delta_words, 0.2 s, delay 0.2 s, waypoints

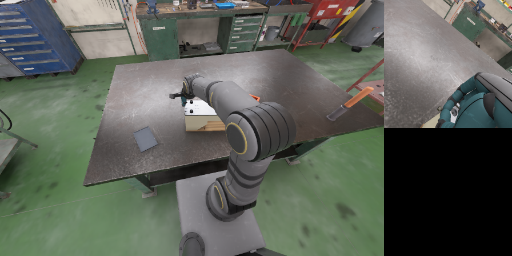R -47 469 501, -14 99 -5, -13 3 99, 0, tips 15 34 90, 16 44 92, 5 37 53. Base. Camera 1389, 0 80 59, 100 0 0

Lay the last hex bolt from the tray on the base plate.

R right 15 down 8 away 9 cw 6 open 1t502505498i501495497m500500500 B501499500
